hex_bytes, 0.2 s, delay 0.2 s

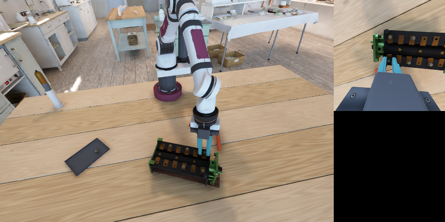R 107 450 294, 7 99 -12, -95 11 29, 15. Camera 539, -3 66 75, 100 4 0

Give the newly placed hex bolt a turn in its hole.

8008017FC800800800E25
